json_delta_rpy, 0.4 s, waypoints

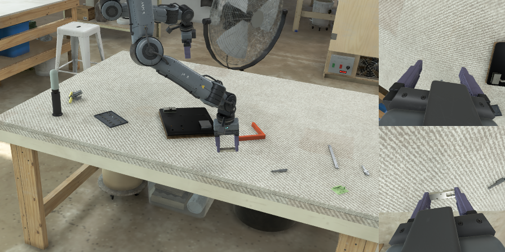R 403 -273 828, 15 4 -99, 98 -13 15, 61. L 282 415 1008, 14 23 -96, -7 -97 -24, 94. Base. Camera 104 -1737 1663, 9 89 -45, 100 -7 6

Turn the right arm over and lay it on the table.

{"right": {"position": {"x": 6.5, "y": 57.5, "z": 42.4}, "rotation": {"roll": 3.1, "pitch": -22.1, "yaw": 15.4}, "grip": 0.54}, "left": {"position": {"x": 4.5, "y": -5.6, "z": -49.3}, "rotation": {"roll": 9.7, "pitch": -9.5, "yaw": -12.2}}, "base": {"forward": 0.2, "left": 0.1, "turn_left": 0.0}}
